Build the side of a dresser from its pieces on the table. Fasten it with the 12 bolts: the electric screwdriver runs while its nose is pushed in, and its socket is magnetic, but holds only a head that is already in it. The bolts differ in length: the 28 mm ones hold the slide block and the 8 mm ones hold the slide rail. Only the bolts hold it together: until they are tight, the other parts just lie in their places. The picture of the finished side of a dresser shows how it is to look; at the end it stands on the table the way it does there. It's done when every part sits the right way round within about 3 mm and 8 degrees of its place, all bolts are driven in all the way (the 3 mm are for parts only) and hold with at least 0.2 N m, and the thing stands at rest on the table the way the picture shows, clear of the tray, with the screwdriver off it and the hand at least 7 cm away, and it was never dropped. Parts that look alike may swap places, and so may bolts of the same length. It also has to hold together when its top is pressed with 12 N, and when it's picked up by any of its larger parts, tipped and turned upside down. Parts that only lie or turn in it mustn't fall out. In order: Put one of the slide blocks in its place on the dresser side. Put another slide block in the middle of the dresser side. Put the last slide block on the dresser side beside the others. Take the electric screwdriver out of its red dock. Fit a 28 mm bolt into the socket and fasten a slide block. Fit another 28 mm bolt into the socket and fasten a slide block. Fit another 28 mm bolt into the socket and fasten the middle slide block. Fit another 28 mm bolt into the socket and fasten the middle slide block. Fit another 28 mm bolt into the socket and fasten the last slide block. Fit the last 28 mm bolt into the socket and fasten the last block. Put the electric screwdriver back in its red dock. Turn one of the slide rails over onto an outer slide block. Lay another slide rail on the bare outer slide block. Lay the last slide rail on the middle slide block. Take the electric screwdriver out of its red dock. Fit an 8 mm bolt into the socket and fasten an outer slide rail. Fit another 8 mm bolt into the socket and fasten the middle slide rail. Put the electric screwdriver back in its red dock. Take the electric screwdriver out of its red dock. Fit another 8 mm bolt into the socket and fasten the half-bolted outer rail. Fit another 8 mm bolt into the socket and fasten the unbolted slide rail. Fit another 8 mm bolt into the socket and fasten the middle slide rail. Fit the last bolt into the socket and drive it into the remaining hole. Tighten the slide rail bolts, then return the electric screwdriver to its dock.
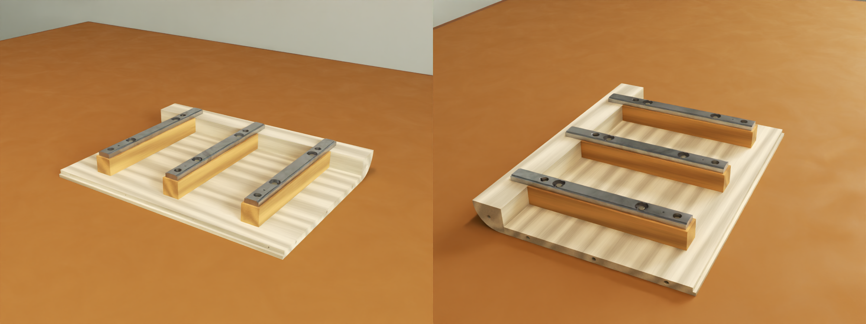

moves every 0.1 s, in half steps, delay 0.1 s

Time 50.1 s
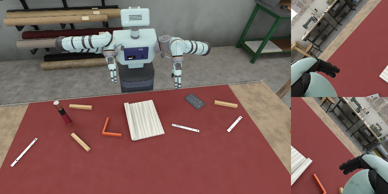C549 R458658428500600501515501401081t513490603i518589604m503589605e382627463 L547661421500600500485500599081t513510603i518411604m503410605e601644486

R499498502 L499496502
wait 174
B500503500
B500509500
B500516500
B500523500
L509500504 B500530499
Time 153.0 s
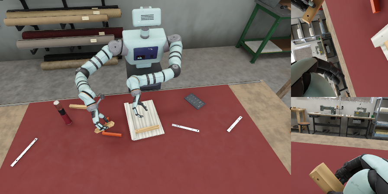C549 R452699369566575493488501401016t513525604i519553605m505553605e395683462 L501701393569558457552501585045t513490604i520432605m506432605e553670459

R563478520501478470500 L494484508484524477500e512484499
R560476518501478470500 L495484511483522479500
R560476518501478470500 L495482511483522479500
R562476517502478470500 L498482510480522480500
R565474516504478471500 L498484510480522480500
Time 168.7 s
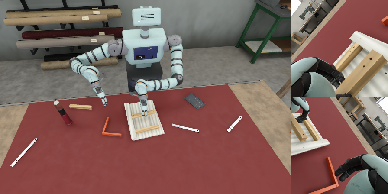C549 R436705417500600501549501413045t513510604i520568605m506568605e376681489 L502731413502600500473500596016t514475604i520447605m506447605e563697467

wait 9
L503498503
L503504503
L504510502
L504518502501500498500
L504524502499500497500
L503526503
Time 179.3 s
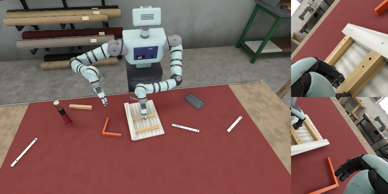C549 R436705417500600501549501413045t513510604i520568605m506568605e376681489 L501740412505600500474501597010t513472604i519450605m505449605e562700469

Lt500501500i500499500m500499500
Lt500501500i500499500
Lt500501500i500498500m500498500
Lt500502500i500498500m500497500
Li500498500m500497500
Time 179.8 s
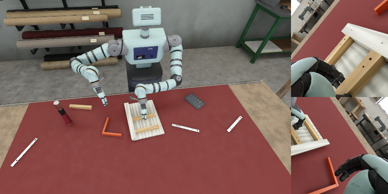C549 R436705417500600501549501413045t513510604i520568605m506568605e376681489 L501740413505600500474501597015t513475604i520448605m505447605e562700469

hold
Lt500502500i500497500m500497500
Lt500508500i500491500m500492500
Lt500513500i500487500m500488500
hold
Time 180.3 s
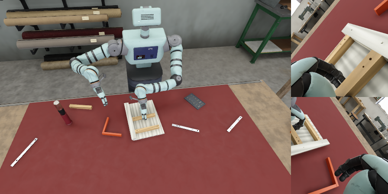C549 R436705417500600501549501413045t513510604i520568605m506568605e376681489 L501740413505600500474501597027t513480604i520441605m505440605e562700469

Li500494500
hold
hold
hold
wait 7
L504488502
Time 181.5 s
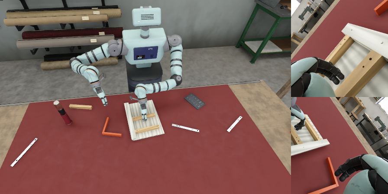C549 R436705417500600501549501413045t513510604i520568605m506568605e376681489 L501740412505600500474501597044t513489604i520433605m505432605e562700469

L504478502
L499462502e499482488
L497448503
L499440502
L500438500
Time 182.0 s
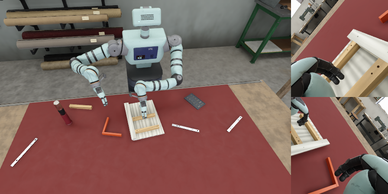C549 R436705417500600501549501413045t513510604i520568605m506568605e376681489 L501732412505600500474501597044t513489604i520433605m505432605e562697467

L502452501
L503468503
L503482503
hold
hold
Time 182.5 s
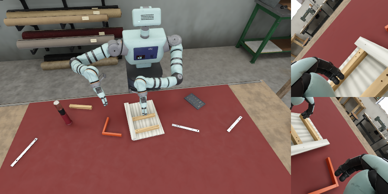C549 R436705417500600501549501413045t513510604i520568605m506568605e376681489 L501723412505600500474501597044t513489604i520433605m505432605e561694465

hold
hold
hold
L501496503
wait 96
R496498505500502500500
R487502509500506500500
R469510515499512502500
R449518521499518502500
R434524525500524500500e485522561
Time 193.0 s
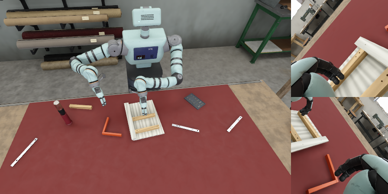C549 R432706419499600501545501411045t513510604i520568605m506568605e374681493 L501723412505600500474501597044t513489604i520433605m505432605e561694465

R423528529500528500500
R421528530499530502500
R422530531499530502500
R423530533499530502500e502534563
R422530533501532503500
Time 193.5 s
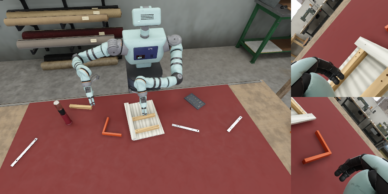C549 R412715426500600500521500402045t513510604i520568605m506568605e372688512 L501723412505600500474501597044t513489604i520433605m505432605e561694465

R422528531501530503500
R429524531499526502500
R446522528500522500500
R462516520502516501500
R480508511501508503500
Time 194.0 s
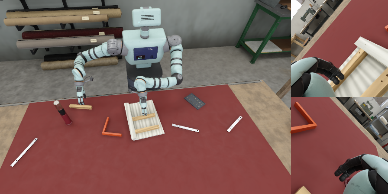C549 R392723434500600500496500400045t513510604i520568605m506568605e374695528 L501723412505600500474501597044t513489604i520433605m505432605e561694465

hold
hold
R503496503
hold
hold
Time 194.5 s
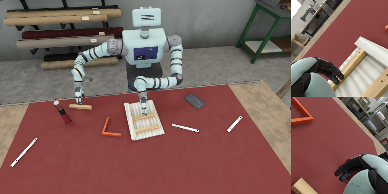C549 R389724435499600500492500400045t513510604i520568605m506568605e374695529 L501723412505600500474501597044t513489604i520433605m505432605e561694465

hold
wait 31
R501504503
R500514504e510518502
R503526503
R505540502
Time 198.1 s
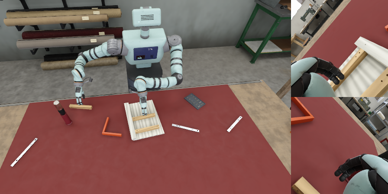C549 R389726436499600500492500400045t513510604i520568605m506568605e375697530 L501723412505600500474501597044t513489604i520433605m505432605e561694465

R505544504
R503540503
R503534503500498500500
R504528502
R504522502
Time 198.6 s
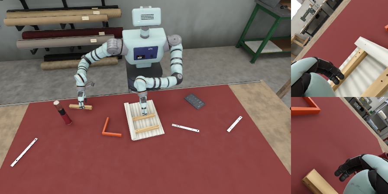C549 R390738436499600501493501400045t513510604i520568605m506568605e379704532 L501723412505600500474501597044t513489604i520433605m505432605e561694465

R503520503
R501514503
R499508502e509514500
hold
hold
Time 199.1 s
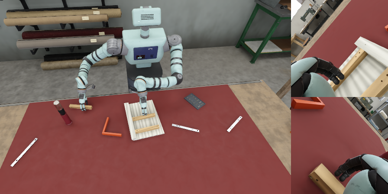C549 R390743436499600501493501400045t513510604i520568605m506568605e381707532 L501723412505600500474501597044t513489604i520433605m505432605e561694465

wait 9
Rt500501500i500499500
Rt500506500i500495500m500495500
hold
Ri500495500m500495500
Rt500504500i500495500m500495500
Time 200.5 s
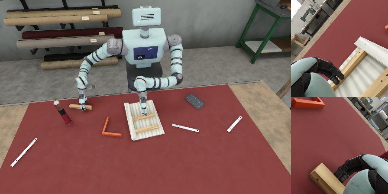C549 R390743436499600501493500400036t513515604i520564605m506563605e382707532 L501723412505600500474501597044t513489604i520433605m505432605e561694465

Ri500495500m500496500
Rt500503500i500497500
hold
Rt501509499i499495499m500496499
Rt501516496i499491498m499492498
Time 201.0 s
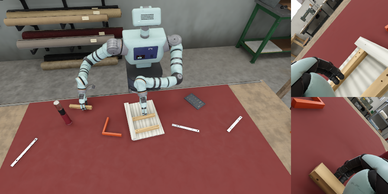C549 R390743436499600501493500400028t513519604i520559605m506559605e382707532 L501723412505600500474501597044t513489604i520433605m505432605e561694465

Rt502519494i499489497m499490497
Rt501515495
Ri499491497m500492497
Rt501515495i499490497m500491497
Rt501516495i499489497
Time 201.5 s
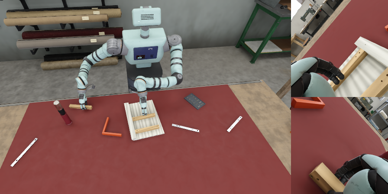C549 R390743436499600501493500400016t513526603i520554605m505555604e382707532 L501723412505600500474501597044t513489604i520433605m505432605e561694465

Rt501517494
hold
hold
hold
hold
hold
Rt502518494
hold
hold
hold
hold
Ri498490497
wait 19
R501484503 L503486503
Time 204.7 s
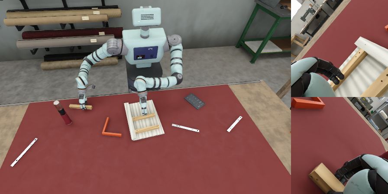C549 R390743436499600501493500400016t513525603i520554605m505554604e382707532 L501723412505600500474501597044t513489604i520433605m505432605e561694465

R500466504 L503474503499502502500
R498440505 L505466504499506508500
R498418504 L506462507497510516500
R506408501499500497500 L507466508494514524500
R513406499500498496500 L510474507494516528500
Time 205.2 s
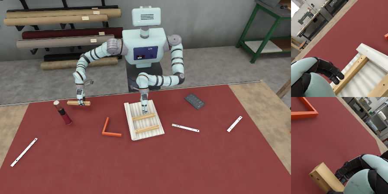C549 R389729436500600500493500400016t513525603i520554605m505554604e377700532 L501716413496600498480501598044t513489604i520433605m505432605e565693465

R526420501500494491500e480460480 L510478507495518531500
R539440500499490482500 L512478508497520531500
R555456499500486476500 L512480508499520532500
R568464496502482472500 L510480507499518532500
R573472494501482468500 L508482506500518533500
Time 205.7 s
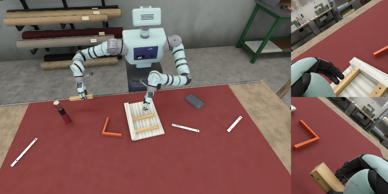C549 R401712436515599501502500400016t513525603i520554605m505554604e372691527 L503710414467594498497501600044t513489604i520433605m505432605e579697469

R573476494502482466500e501508468 L508482506501520531500
R572474495504480467500 L509480504501520531500
R571470497505480469500 L509480504503518532500
R570470496506482468500 L509480504505518533500
R570474496508482468500e507510459 L509480504506518531500
